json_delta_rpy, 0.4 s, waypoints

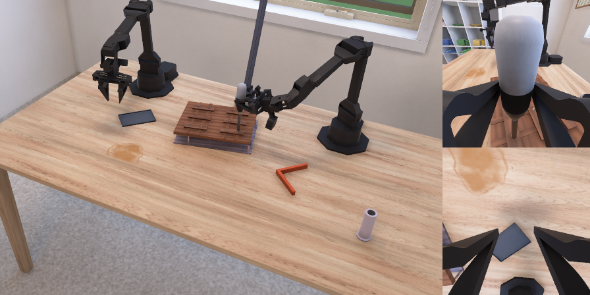R 447 -395 156, 0 0 -100, 19 -98 0, 48. L 302 83 209, -5 -96 -27, -100 6 -3, 36. Camera 1721 614 1085, -74 -31 -59, -42 91 4

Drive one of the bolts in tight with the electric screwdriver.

{"right": {"position": {"x": -0.9, "y": 0.1, "z": -0.6}, "rotation": {"roll": -0.3, "pitch": 0.0, "yaw": 0.0}}, "left": {"position": {"x": 1.8, "y": 0.8, "z": 0.0}, "rotation": {"roll": 0.1, "pitch": -0.2, "yaw": 0.5}, "grip": 0.40}}
